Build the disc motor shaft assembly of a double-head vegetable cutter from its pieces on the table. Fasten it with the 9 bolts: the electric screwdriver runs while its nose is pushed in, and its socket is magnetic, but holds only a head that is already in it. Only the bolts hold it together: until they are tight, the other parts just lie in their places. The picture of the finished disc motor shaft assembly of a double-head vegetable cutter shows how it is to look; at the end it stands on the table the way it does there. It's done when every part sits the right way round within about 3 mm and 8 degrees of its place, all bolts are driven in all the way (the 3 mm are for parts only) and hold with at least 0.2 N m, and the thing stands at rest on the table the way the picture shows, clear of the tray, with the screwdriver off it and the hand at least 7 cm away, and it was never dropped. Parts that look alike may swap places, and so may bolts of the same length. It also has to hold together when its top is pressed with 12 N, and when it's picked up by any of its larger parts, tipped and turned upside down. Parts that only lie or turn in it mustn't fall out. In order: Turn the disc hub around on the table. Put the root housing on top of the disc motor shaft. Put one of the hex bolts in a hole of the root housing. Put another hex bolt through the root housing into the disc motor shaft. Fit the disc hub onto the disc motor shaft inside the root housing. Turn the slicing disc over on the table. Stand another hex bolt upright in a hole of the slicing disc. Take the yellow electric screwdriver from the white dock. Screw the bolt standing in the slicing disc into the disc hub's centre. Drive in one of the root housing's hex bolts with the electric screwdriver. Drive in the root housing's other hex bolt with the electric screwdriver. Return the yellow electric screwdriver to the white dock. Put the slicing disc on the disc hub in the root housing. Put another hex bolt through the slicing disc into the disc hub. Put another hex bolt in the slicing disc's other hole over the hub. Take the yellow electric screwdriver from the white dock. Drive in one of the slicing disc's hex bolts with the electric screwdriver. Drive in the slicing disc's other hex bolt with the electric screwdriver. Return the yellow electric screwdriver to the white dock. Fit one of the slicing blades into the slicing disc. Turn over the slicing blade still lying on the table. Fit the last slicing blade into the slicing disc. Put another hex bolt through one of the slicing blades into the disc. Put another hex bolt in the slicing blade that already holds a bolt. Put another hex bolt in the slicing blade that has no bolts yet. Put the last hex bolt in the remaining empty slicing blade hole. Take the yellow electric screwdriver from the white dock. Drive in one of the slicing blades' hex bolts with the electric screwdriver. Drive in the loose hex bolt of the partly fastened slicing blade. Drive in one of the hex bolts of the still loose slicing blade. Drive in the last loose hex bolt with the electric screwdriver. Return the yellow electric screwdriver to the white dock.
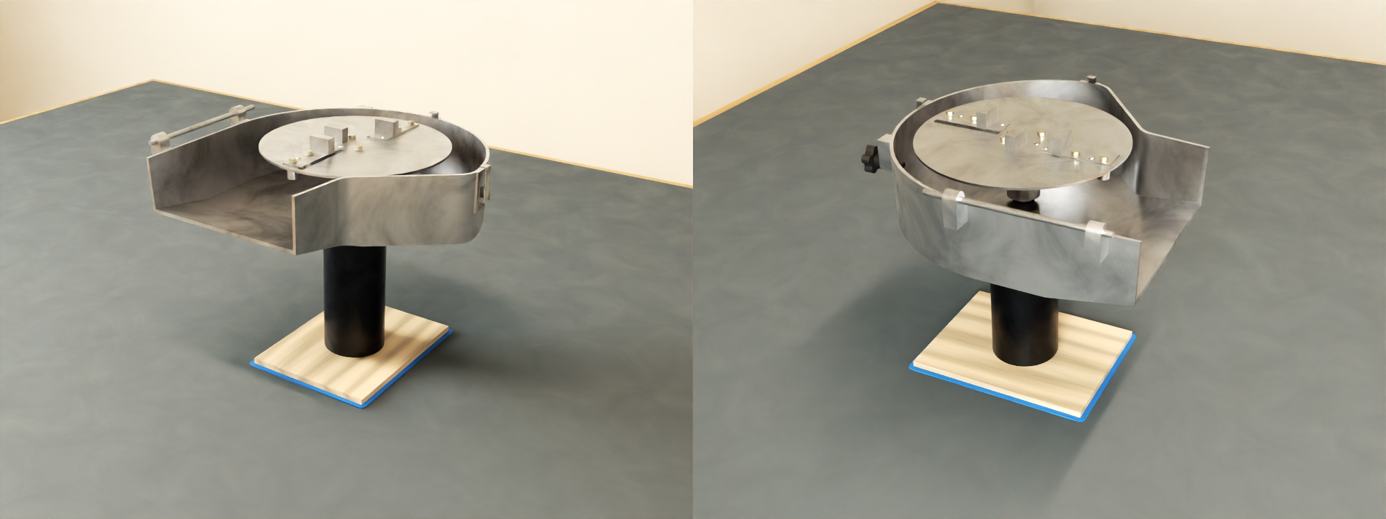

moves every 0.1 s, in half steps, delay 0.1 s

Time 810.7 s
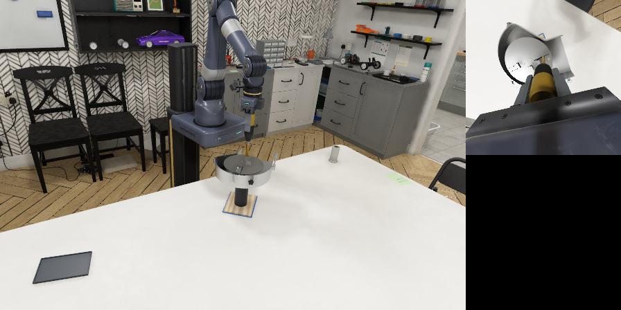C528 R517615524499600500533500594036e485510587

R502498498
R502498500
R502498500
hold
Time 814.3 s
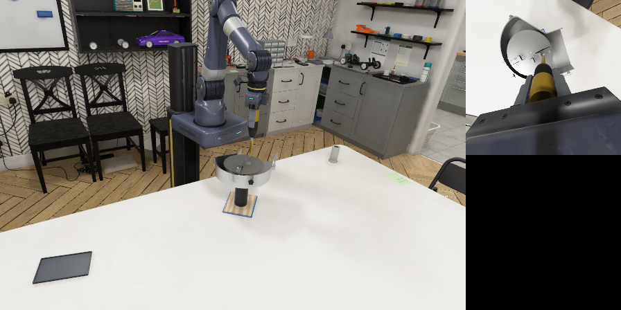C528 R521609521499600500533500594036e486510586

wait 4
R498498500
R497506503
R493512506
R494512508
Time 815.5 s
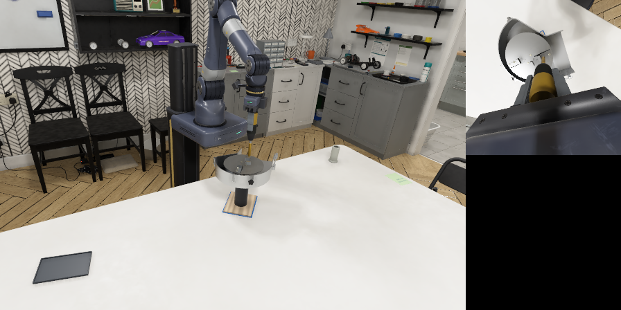C528 R520613522500600500533500594036e486511586

R498502500
R500502502
R500504502
R500504500
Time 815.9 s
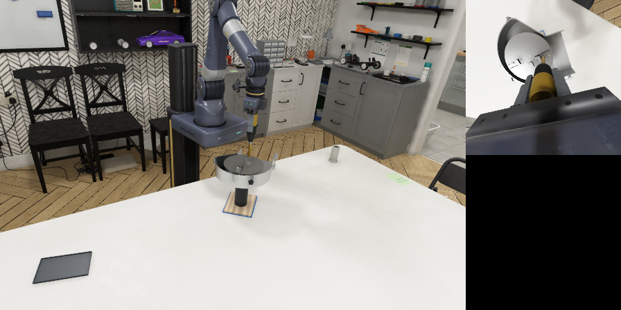C528 R520614522500600500533500594036e486511585

R498506500
R498508500
R498510500
R500510500
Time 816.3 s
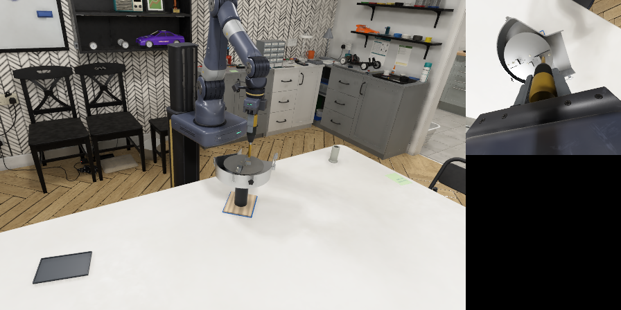C528 R520615522500600501533500594036e486511585

hold
R498508500
hold
hold
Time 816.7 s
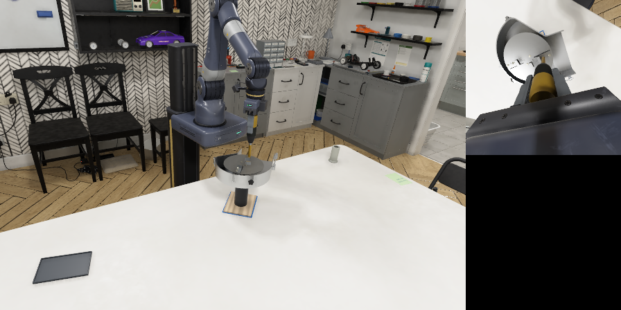C528 R520616522499600501533500594036e487511584

R500506500
hold
hold
hold
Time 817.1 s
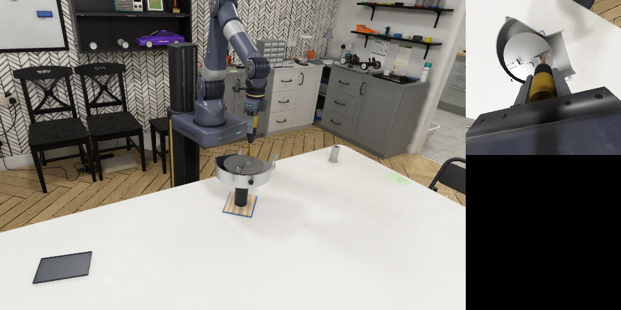C528 R520616522499600501533500594036e487511584

hold
hold
hold
R498506500
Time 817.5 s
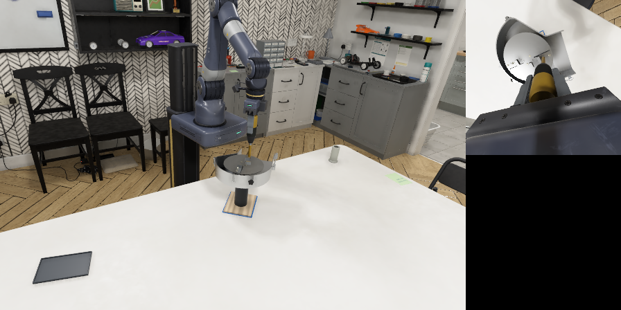C528 R520616522499600501533500594036e487511584

hold
hold
hold
hold
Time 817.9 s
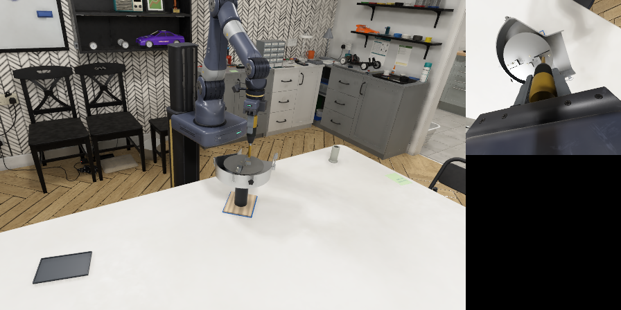C528 R520616522500600501533500594036e487511584

hold
R500506500
hold
R498506500
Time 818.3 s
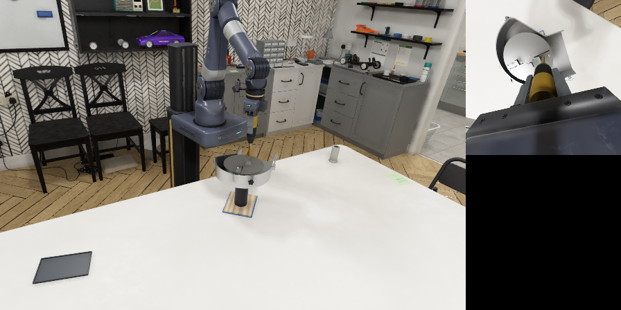C528 R520616522499600501533500594036e487511584

R498506500
hold
R500508500
hold
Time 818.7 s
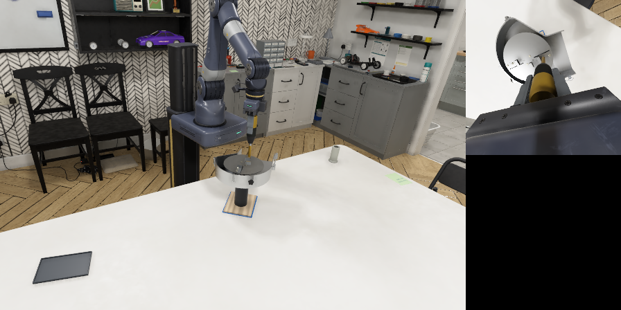C528 R520616522500600500533500594036e487511584

hold
hold
hold
hold
